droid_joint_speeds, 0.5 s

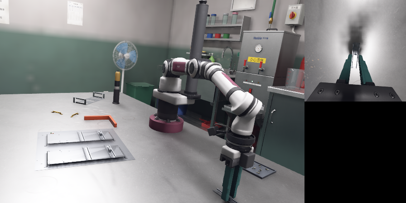R joints -70 78 31 -24 84 -44, 198 538 17, 0 0 -100, -100 1 0, 20. Camera 711 862 376, -57 -79 -22, -82 56 10

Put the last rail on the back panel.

[0.00, 0.00, 0.00, 0.00, 0.00, 0.00, 0.87]
